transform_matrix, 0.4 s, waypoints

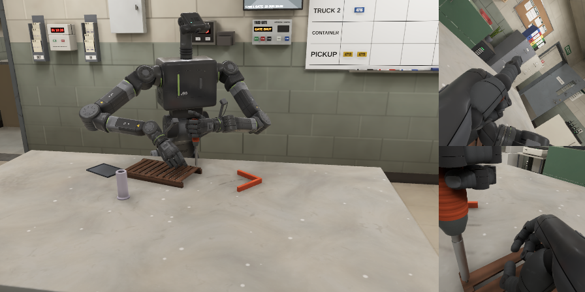R 495 -168 50, 24 52 -82, 97 -13 21, 6, tips 18 32 106, 18 62 108, 6 43 74, -10 40 66, -21 39 60. L 431 -162 226, -42 -91 7, -91 41 -6, 0, tips 67 -94 79, 22 -44 75, 5 -38 70, -12 -37 69, -29 -48 75. Base. Camera 1905 -591 618, -88 36 -31, 38 93 -1
right matrix: 0.002 0.970 0.245 0.495 0.845 -0.132 0.518 -0.168 0.535 0.206 -0.820 0.050; gripper: 0.006; thumb: 0.018 0.032 0.106; index: 0.018 0.062 0.108; middle: 0.006 0.043 0.074; ring: -0.010 0.040 0.066; little: -0.021 0.039 0.060
left matrix: -0.029 -0.909 -0.415 0.431 0.091 0.411 -0.907 -0.162 0.995 -0.064 0.071 0.226; gripper: 0.000; thumb: 0.067 -0.094 0.079; index: 0.022 -0.044 0.075; middle: 0.005 -0.038 0.070; ring: -0.012 -0.037 0.069; little: -0.029 -0.048 0.075
base: 0.000 0.000 0.000

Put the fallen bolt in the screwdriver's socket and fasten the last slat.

right matrix: 0.005 0.970 0.242 0.495 0.839 -0.135 0.526 -0.168 0.543 0.201 -0.815 0.050; gripper: 0.005; index: 0.018 0.060 0.108; middle: 0.006 0.043 0.073; ring: -0.010 0.040 0.065; little: -0.021 0.040 0.058
left matrix: -0.031 -0.909 -0.416 0.431 0.086 0.412 -0.907 -0.161 0.996 -0.064 0.066 0.224; thumb: 0.065 -0.096 0.079; index: 0.022 -0.046 0.073; middle: 0.005 -0.040 0.067; ring: -0.012 -0.038 0.066; little: -0.029 -0.048 0.074
base: 0.001 0.000 0.000
